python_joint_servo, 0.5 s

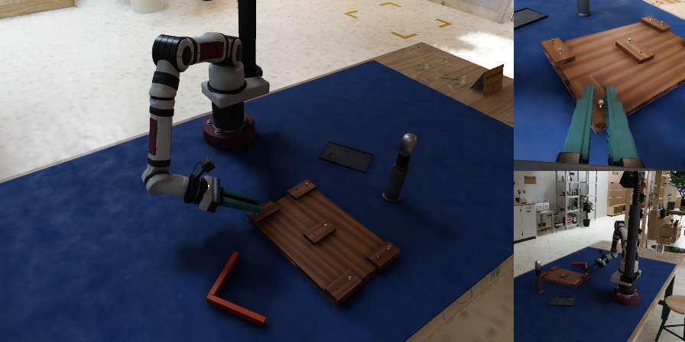R joints 53 63 93 32 92 -3, 363 -139 54, 44 80 -41, 87 -50 -3, 12. Camera 923 -510 741, -63 42 -65, 55 83 1
arm.servo_j([0.917, 1.107, 1.627, 0.565, 1.604, -0.057])
arm.gripper.move(0.012)

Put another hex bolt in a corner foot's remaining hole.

arm.servo_j([0.693, 0.806, 1.935, 0.607, 1.301, 0.101])
arm.gripper.move(0.008)
